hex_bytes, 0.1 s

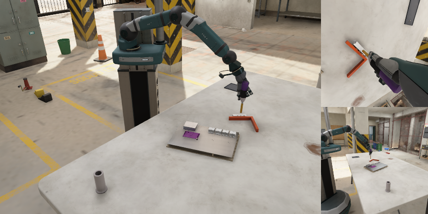R 452 657 1289, 33 51 -80, 46 65 60, 0, tips 73 90 79, 22 55 87, 5 44 73. Base. Camera 815, -2 48 88, 100 4 0

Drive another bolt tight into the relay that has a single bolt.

7F980A7FB7FF7F2813FFF800800800800800800800800800800800800
